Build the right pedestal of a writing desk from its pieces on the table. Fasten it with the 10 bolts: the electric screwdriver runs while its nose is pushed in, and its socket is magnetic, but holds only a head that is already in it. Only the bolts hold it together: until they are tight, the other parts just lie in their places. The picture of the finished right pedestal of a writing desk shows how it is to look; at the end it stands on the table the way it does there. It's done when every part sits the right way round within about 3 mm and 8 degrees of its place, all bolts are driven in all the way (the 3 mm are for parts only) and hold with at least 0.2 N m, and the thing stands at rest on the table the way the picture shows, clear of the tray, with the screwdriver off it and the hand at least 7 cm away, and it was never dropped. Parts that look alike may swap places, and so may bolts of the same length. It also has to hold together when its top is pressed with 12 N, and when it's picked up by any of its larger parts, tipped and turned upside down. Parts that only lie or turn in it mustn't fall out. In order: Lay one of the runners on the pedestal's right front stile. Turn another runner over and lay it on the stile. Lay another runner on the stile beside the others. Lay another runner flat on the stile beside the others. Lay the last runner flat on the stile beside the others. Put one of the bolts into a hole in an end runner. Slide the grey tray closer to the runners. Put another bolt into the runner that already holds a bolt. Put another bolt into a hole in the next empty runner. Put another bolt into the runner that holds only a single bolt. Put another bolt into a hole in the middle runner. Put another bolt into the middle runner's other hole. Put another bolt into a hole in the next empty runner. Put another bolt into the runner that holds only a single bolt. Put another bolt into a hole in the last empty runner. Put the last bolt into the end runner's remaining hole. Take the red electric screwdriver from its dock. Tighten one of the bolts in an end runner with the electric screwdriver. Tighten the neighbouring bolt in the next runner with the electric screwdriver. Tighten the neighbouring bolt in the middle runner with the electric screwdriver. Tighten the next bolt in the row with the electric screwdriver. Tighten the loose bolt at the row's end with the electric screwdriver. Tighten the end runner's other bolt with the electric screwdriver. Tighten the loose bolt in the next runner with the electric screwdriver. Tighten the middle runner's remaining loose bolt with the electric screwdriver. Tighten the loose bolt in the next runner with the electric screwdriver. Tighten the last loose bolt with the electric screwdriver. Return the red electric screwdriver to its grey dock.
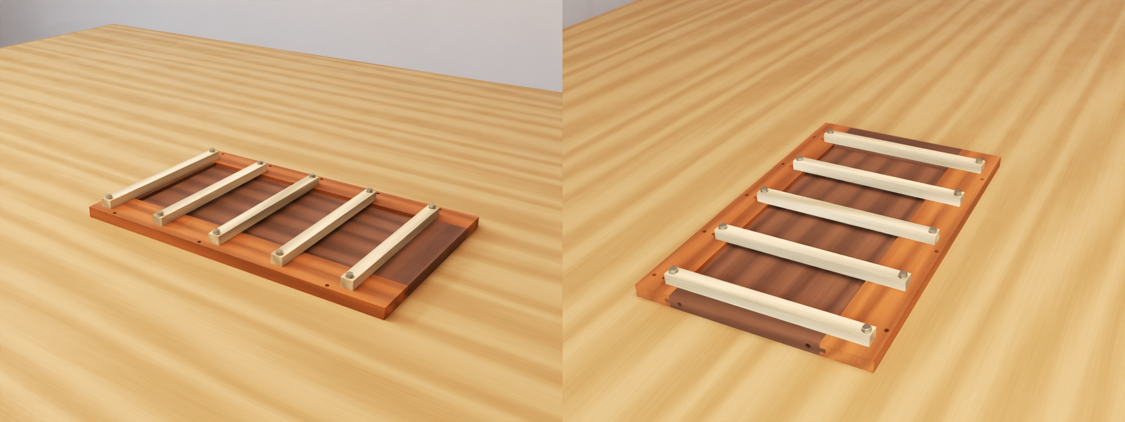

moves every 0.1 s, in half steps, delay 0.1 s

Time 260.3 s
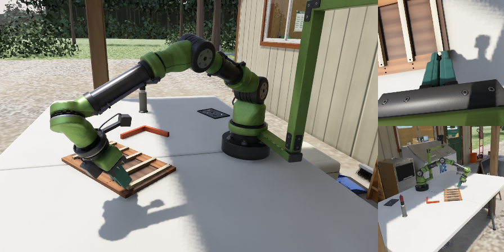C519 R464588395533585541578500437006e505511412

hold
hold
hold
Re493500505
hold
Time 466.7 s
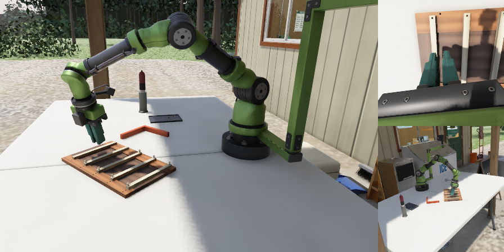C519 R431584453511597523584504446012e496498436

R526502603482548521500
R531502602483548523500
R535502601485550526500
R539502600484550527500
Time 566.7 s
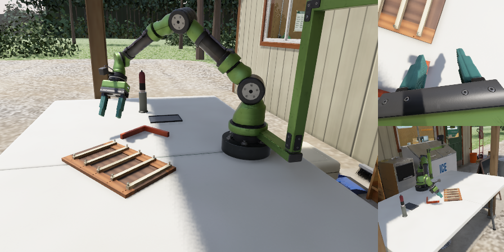C519 R428574489485585450403496523056e497491482

R467462593500536508500
R474460593498536508500
R483460595498534510500
R494460593496534509500
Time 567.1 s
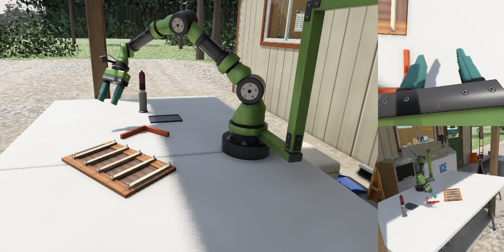C519 R421565509468584456412491548056e497493488

R499460598494534509500
R499462600494534511500
R505464601492532511500
R513464598491532513500
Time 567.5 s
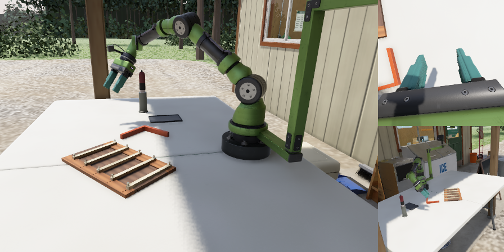C519 R420557530452580463428488568056e500494496

R522464594489532512500
R527462591489530512500
R535462591487530514500
R541462592485530515500
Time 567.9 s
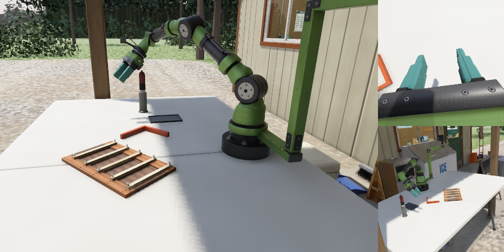C519 R424549550438573470447489584056e504496505

R543460590485528515500e521514537
R542462586485526515500e508522530
R538466577485524513500e505526527
R532470567486520511500e506528530
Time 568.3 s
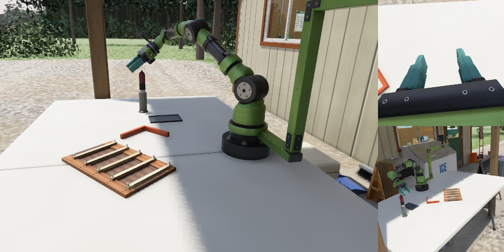C519 R433540570425562477467494594056e509499512

R521478549490514510500
R512486531495508507500e505516517
R505492515497504504500
R503498505
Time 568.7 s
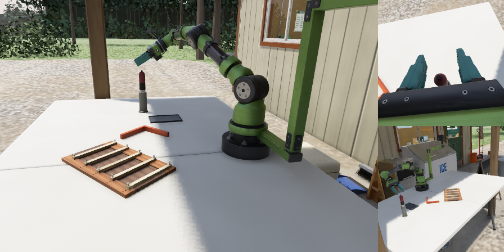C519 R438535581418555481477500597056e510504518

hold
hold
hold
hold
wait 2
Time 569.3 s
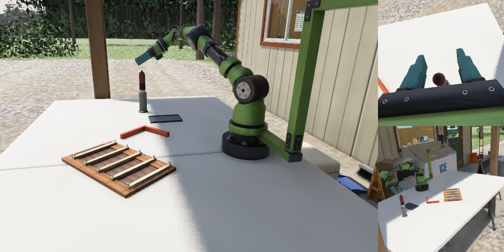C519 R439535581418554481478500598056e510504518

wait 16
R499504496
R500510490e487494485
R501524486
R501540484
R501556486e482502486
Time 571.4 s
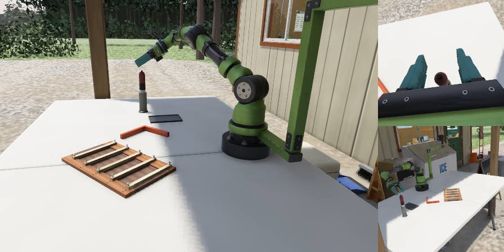C519 R439538580418554482478500598056e508503516

R502566492
R501572496
R500570498
R500558498
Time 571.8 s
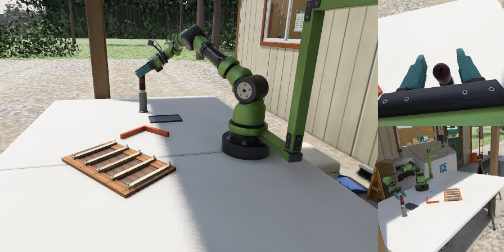C519 R439551577418554481478500598056e505505514

R502544500
R500526502
R500516502
hold
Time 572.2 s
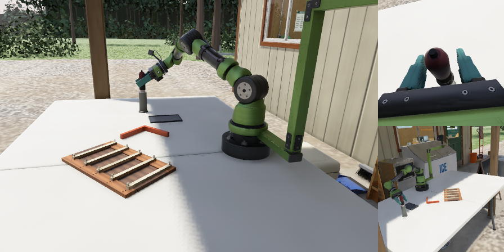C519 R439561577418554481478500598056e504508516

hold
R502500500500502500460
R500500500500502500460
R500500500500500500460
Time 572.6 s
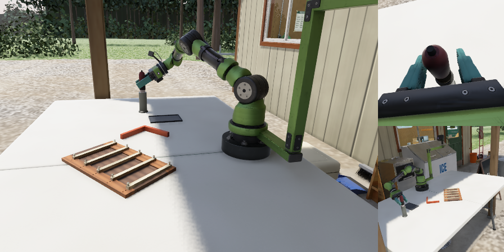C519 R439562578418554482478500598056e504509516

hold
hold
R500500500500500500460
R500500500500500500490
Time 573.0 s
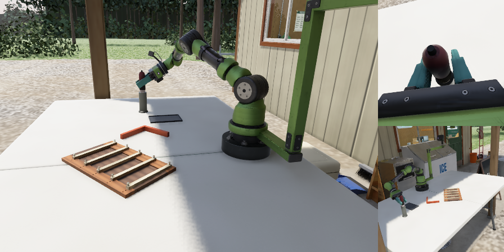C519 R439562577418554482478500598035e504509516

R500500500500500500490
R500500500500500500490
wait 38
R500496500
R500490500
R500476500
R500464500
R500456500
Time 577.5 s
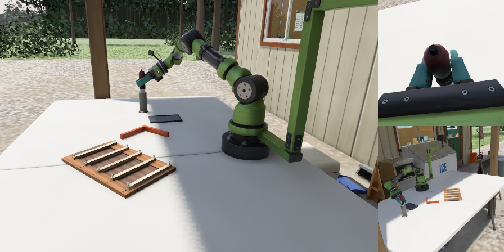C519 R439560577418554482478500598035e504508515

R498452498
R500454498
R500454500
R500452500
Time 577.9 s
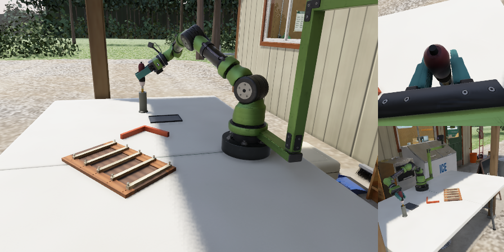C519 R439550577418554482478500598035e506504514

R500452500
R500452500
R498454500
R497456493500498498500
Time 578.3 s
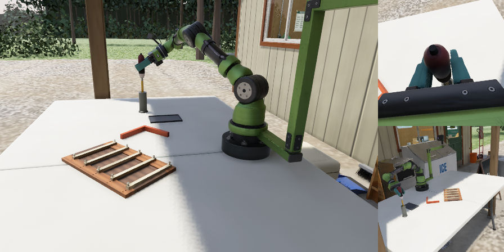C519 R439540577418554482478500598035e507501513

R495462483503496496500e496492489
R485474462505490495500
R475490440506484491500
R469502418508478489500
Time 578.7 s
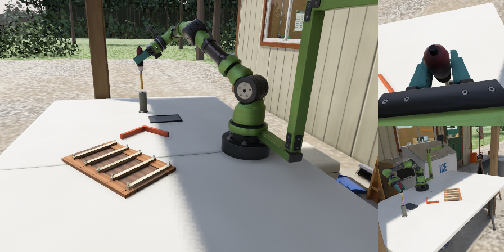C519 R437533573420557480475499597035e507499511

R468508406511474488500
R465512401509472485500
R463512401509472485500
R463510401506472489500
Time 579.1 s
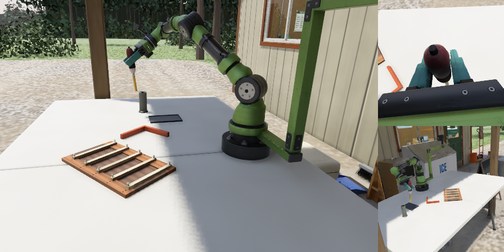C519 R430534554430565471458496591035e503494500

R466510402506470489500
R468510402506470491500
R471510400504470491500
R477510398502468490500
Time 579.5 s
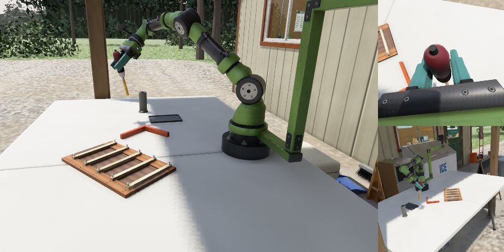C519 R423537533443572461439495579035e499492491

R484510395502466492500
R486510397501466494500e485504464
R486510397499466494500
R486512395497464493500
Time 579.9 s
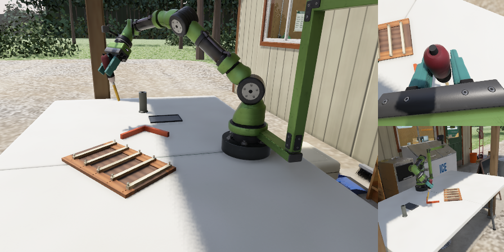C519 R419539511458576450422498562035e497492484

R487516391495464495500
R488516394495466497500
R490514394492466498500
R492514395490466498500
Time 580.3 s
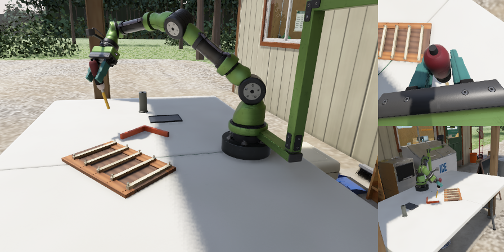C519 R416543488476575439408503540035e493494478

R494514397490466498500
R500514398488468500500
R504512397485468501500
R506510397485468503500
